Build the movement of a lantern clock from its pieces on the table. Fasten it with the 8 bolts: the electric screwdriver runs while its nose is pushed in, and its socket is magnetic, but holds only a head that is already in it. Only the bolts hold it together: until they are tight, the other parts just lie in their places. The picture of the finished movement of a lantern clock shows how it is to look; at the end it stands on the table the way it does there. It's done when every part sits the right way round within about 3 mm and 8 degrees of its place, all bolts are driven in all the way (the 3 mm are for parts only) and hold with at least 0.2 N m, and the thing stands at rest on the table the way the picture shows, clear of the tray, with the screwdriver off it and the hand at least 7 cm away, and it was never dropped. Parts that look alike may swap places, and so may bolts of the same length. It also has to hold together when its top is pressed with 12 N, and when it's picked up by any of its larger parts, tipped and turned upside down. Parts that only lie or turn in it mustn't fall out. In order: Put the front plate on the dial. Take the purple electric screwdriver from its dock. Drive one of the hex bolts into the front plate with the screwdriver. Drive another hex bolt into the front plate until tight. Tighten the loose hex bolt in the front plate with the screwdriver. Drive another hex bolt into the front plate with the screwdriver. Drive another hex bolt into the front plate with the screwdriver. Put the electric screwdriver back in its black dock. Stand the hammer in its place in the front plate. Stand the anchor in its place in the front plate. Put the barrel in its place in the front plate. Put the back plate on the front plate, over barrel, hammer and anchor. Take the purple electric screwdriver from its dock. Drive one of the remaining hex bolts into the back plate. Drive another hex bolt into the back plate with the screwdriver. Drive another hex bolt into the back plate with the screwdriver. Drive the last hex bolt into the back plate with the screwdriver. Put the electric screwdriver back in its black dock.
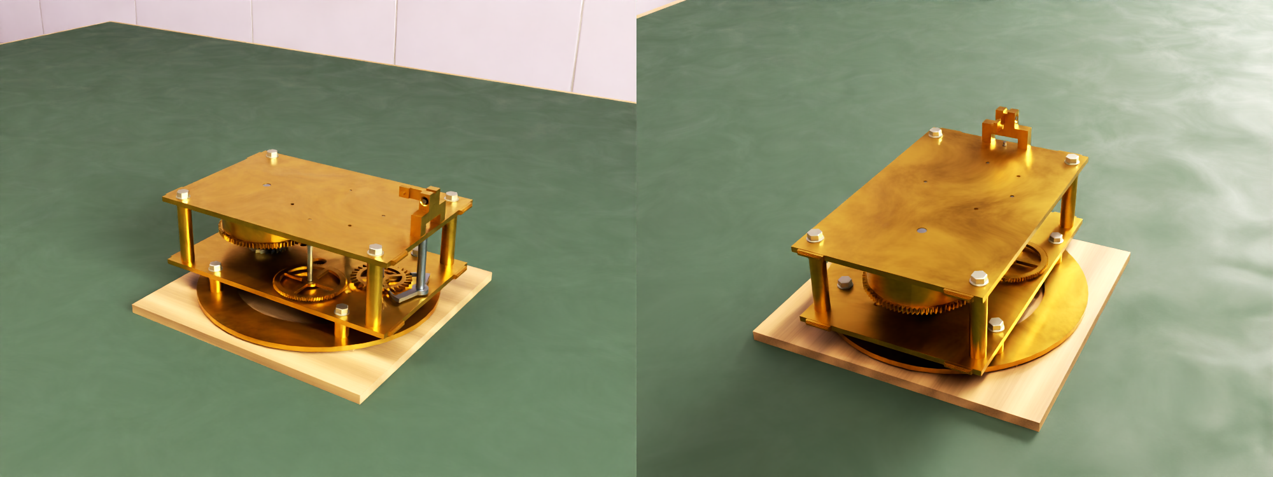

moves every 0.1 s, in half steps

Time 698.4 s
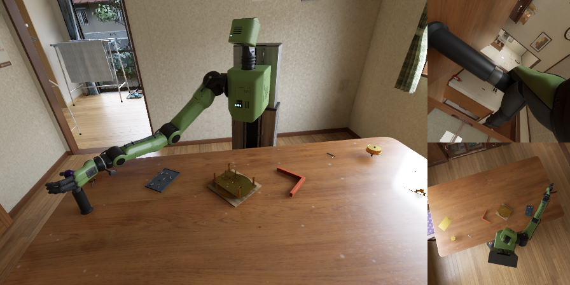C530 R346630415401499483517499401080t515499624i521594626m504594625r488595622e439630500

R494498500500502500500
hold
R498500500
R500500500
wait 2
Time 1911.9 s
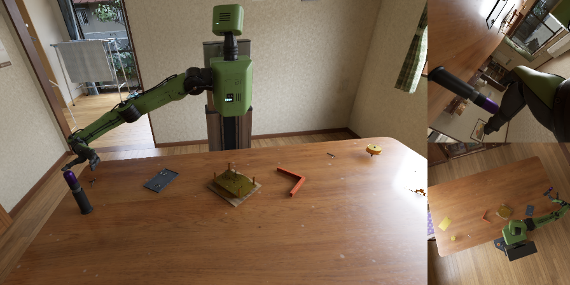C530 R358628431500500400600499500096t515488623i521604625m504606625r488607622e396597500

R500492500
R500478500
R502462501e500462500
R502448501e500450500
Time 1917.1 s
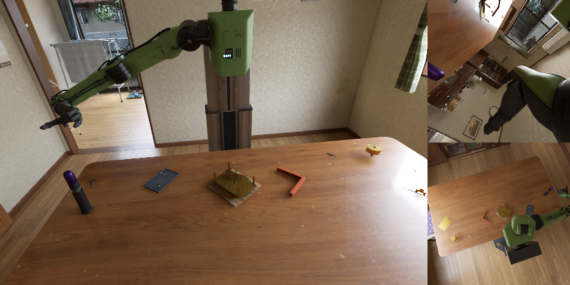C530 R358581432500500400600499500071t515488623i516605623m506544574r490540566e396550500

B488500500
B474500500
R500496508 B461500498
R498496515 B450500497
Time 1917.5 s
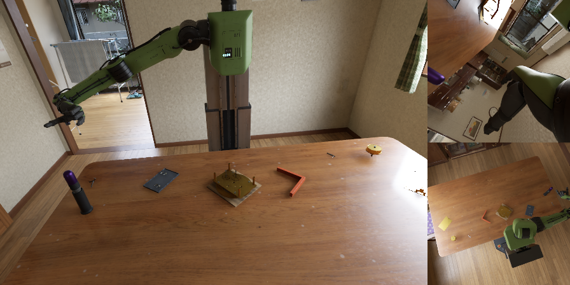C530 R358581439501500400600499501071t515488623i516605623m506544574r490540566e396550509

B442500498
B437500499
R501500498 B435500499
B437500499
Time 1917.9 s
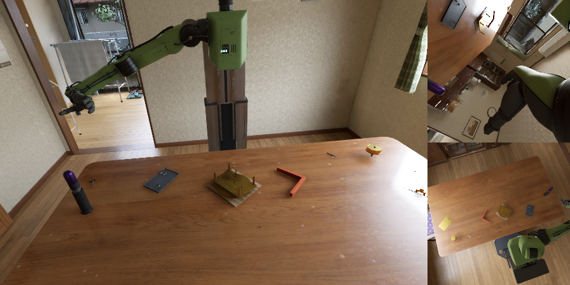C530 R355581467500500400600499500071t515488623i516605623m506544574r490540566e394550534

B442500500
R501500498 B450500500
R502500493 B460500500
B473500500
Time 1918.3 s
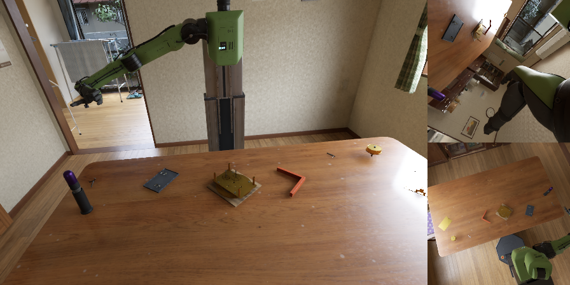C530 R354581489500499400600499500071t515488623i516605623m506544574r490540566e393550556

B488500501
R505502486 B498500509
R518502466500496502500 B501500525
R539498443500490502500 B500500545
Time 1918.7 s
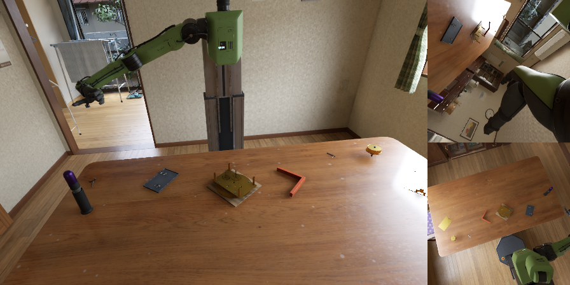C530 R358581485504499400600499504071t515488623i516605623m506544574r490540566e393550556

R557494432500488500500 B500500558
R559492439502490500500 B500500563
R544496462502494501500 B500500560
R514500490 B500500550
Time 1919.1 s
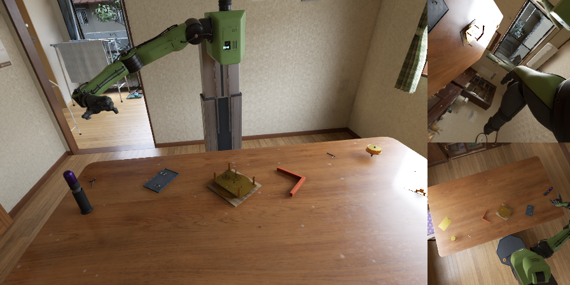C530 R390580450528500404596499528071t515488623i516605623m506544574r490540566e399548536

R478502518500502500500 B500500533
R444504541500508498500 B500500514
R431504553498510499500 B501500505
R445502545498508499500 B501500508
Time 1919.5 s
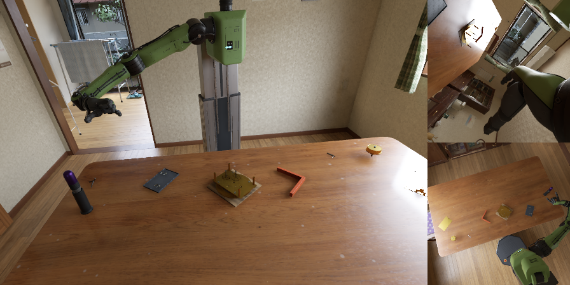C530 R389581448529500404596499529071t515488623i516605623m506544574r490540566e403549529

R479500516500504500500 B502500517
R512500489500498500500 B502500525
R529498476500496500500 B503500532
R533498475500494500500 B503500538
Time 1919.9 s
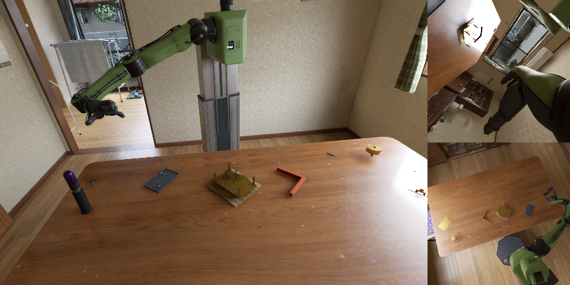C530 R398581440535499406594499535071t515488623i516605623m506544574r490540566e407549521

R534496479 B504500544
R532498481500496502500 B504501550
R535496483500496502500 B505501556
R535498485500494500500 B505501561
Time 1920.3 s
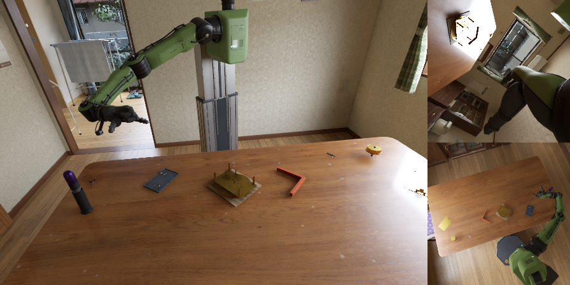C530 R428580420551500414586500551071t515488623i516605623m506544574r490540566e417548505

R532496488 B506501566
R529498493500496500500 B506501571
R528496495 B506501574
R527496499500498502500 B506501578
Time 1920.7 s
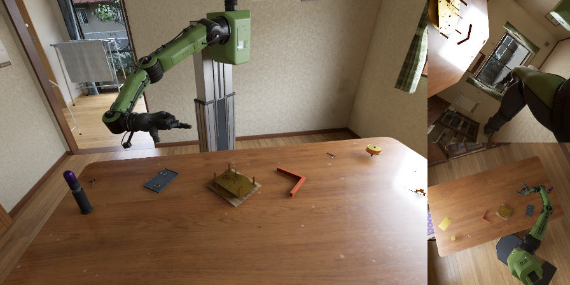C530 R471580403570499428572499570071t515488623i516605623m506544574r490540566e436548485

R525496500 B507501581
R521498501500498500500 B507501583
R517500502 B507501585
R513498501500498500500 B507501587
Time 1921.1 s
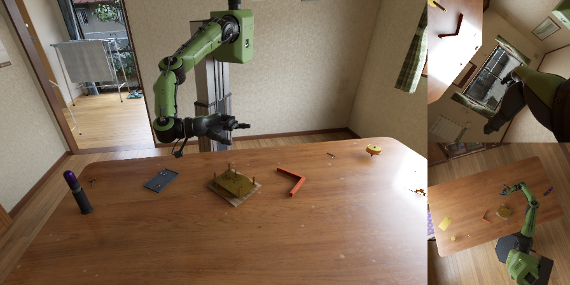C530 R521580396585500448552499585071t515488623i516605623m506544574r490540566e464547467

R511496503 B508501588
R509498504 B508501588
B507501587
B507501586
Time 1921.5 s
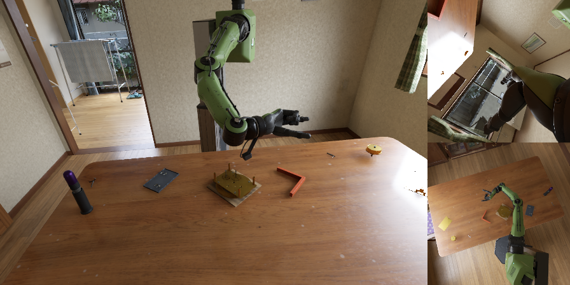C530 R572579402596500472528500596071t515488623i516605623m506544574r490540566e497547455

R496500501 B507501585
R494500500 B507501583
R493500498 B506501581
R492500494 B506501577
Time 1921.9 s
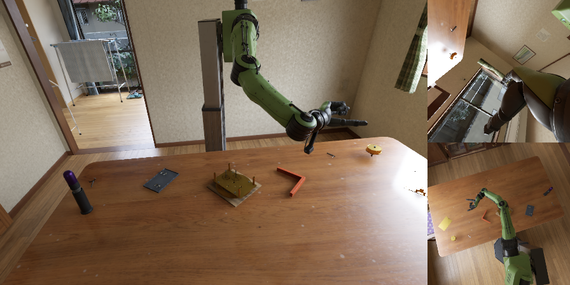C530 R615579419600500496504500600071t515488623i516605623m506544574r490540566e530547452

R487500491500502500500 B506501575
R486500487 B506501570
R484502486500502500500 B505501565
R483502482500502500500 B505501559
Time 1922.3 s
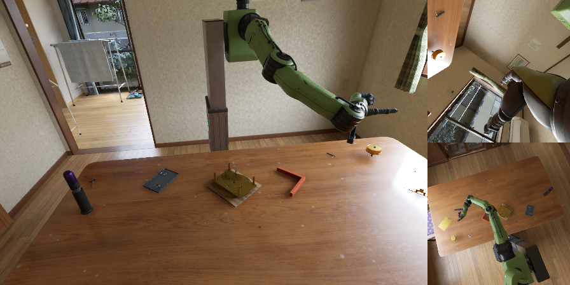C530 R646580438599500515485500599071t515488623i516605623m506544574r490540566e558547456

R480502478500502500500 B504501555
R480502478500502500500 B504501550
R481502476502504500500 B503501543
R481502474 B503501537
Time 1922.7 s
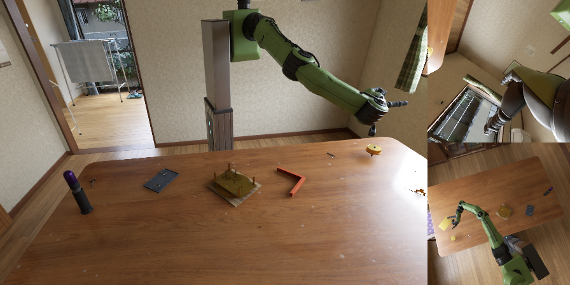C530 R663580452596500527473499596071t515488623i516605623m506544574r490540566e578548463

R478502471500504500500 B502501530
R476502469500504498500 B502501524
R473500468500506498500 B501501517
R474502470500506500500 B501501510
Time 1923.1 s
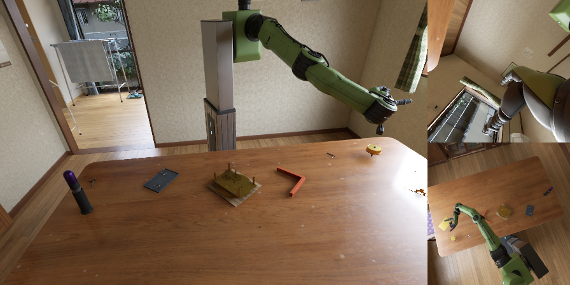C530 R669581456595499532468499595071t515488623i516605623m506544574r490540566e587549467

R474500470500506500500
R476500471500506500500
R482500478
R489500488500502500500
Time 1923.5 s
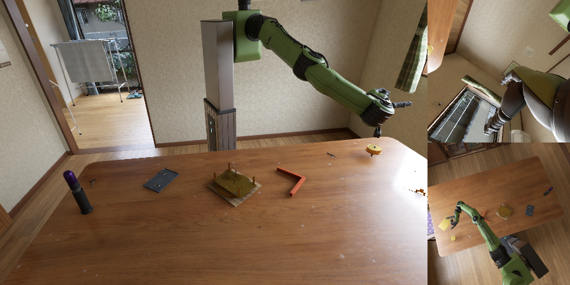C530 R665581451596500529471499596071t515488623i516605623m506544574r490540566e588550468

R495500495500502500500
hold
hold
hold
hold
hold
B500500500
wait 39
Rt500508502i499493502
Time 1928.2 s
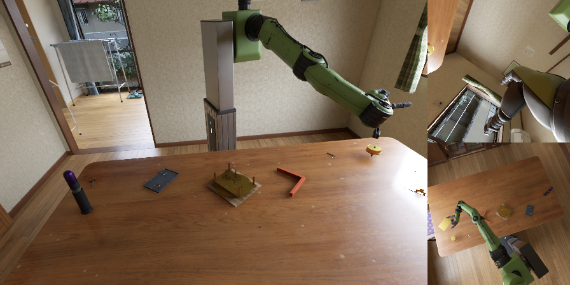C530 R664581450596500528472499596071t515488623i516605623m506544574r490540566e588550468

R500502500500500502500t500515501i499482498
R502506501501502506500t500517498i500482496
R509514504505504511500t500512495i500486491
R514522507508508516500t500510488i501488485
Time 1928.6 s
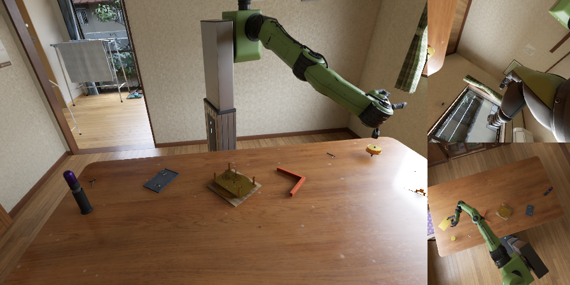C530 R665583450596503527473496596044t515505622i515585620m506544574r490540566e587550468

R518532508512510524500t501510485i501489488
R521540509513512528500t501511487i501490492
R524544512514514529500t501513493i501491498
R524542512514516529500t501510498i501489500
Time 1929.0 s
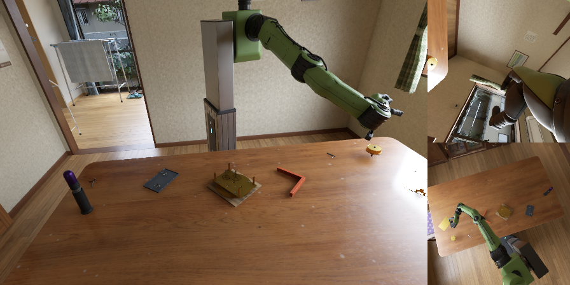C530 R669591452596519520483483597024t516518607i517572608m506544574r490540566e586552468

R523540511516516531500t501511499i500495500
R521540511516518531500i501495500
R521542511516518529500t501505500
R519542510515520527500t500497499i501493498m500500499r500500499
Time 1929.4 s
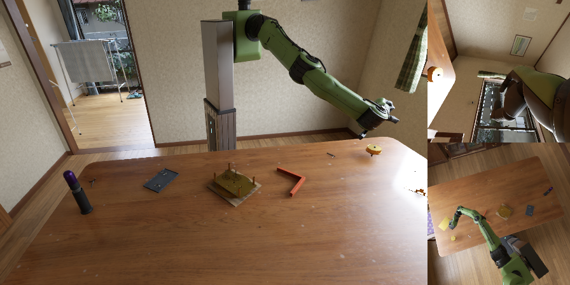C530 R673601454592538511500470595010t517529606i518565608m506544574r490540566e584553468

R517542510517520527500t500506496i502486493m500500497r500500497
R517540510517522527500t502516491i504481488
R517538510517522525500t502517493i503486492m500500497r500500497
R516536513518522522500t500496503i498512506m500500502r500500502
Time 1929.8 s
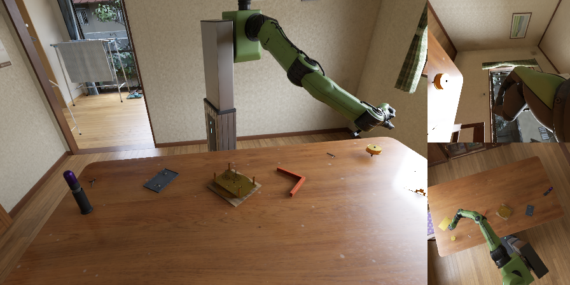C530 R676610456584554503521461589000t518538601i520550600m506543571r490540563e583555468

R516536513518524522500i497513507
R516536513518524522500
R514536513518526522500
R512536514518526520500t500499501m500500501
